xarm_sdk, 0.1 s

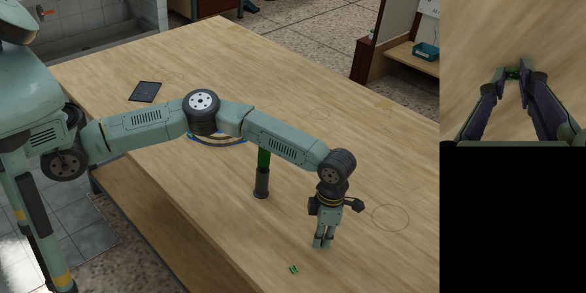R 676 -485 33, 0 1 -100, -66 -75 -1, 19. Base. Camera 8 -901 927, 49 61 -62, 78 -62 0
arm.set_servo_cartesian([675.8, -484.9, 33.2, -179.6, 0.1, -41.5])
arm.set_gripper_position(136)
base.move(0.0, 0.0, 0.0)

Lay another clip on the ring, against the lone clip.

arm.set_servo_cartesian([679.7, -477.5, 74.7, -179.6, 0.1, -39.3])
arm.set_gripper_position(87)
base.move(0.1, 0.3, 0.0)
